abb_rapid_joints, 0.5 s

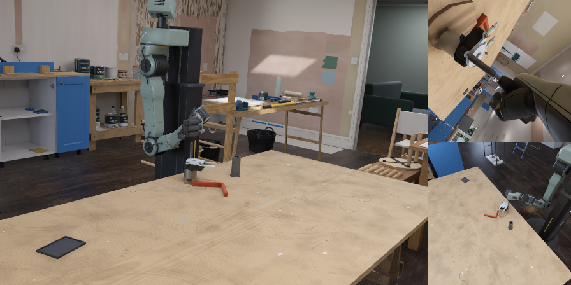R joints -94 -1 133 -72 -76 -45, 301 388 219, 98 -17 -5, 17 98 -2, 0, tips 44 75 124, 27 47 79, 7 46 79, -13 43 72. Torso joints 505. Base. Camera 1710 1706 615, -76 -61 -22, -63 77 7
MoveAbsJ [-94.4,-1.2,133.3,-72.0,-75.8,-44.7], vmax, fine, tool0;
g_MoveTo 0.0;
Set_thumb [43.9,74.9,123.9];
Set_index [26.8,47.3,79.0];
Set_middle [7.1,46.3,78.8];
Set_ring [-12.9,43.0,72.1];
Set_torso [505.0];
Set_base [0.0,0.0,0.0];

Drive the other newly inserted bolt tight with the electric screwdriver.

MoveAbsJ [-93.9,-1.9,132.8,-71.3,-75.2,-44.4], vmax, fine, tool0;
Set_thumb [43.2,77.1,122.0];
Set_index [26.8,56.3,69.0];
Set_middle [7.1,56.0,73.5];
Set_ring [-13.4,51.9,65.1];
Set_base [-0.1,0.0,0.0];
